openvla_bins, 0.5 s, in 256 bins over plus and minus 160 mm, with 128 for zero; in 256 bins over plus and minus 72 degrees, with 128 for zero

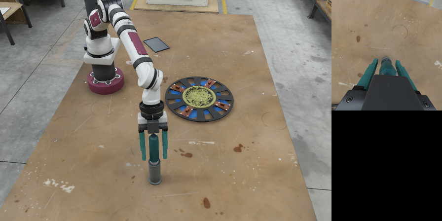R -34 136 814, 3 91 42, -100 6 -7, 52. Camera 1563, 0 -72 -69

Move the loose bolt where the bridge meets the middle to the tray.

127 86 109 128 128 128 165
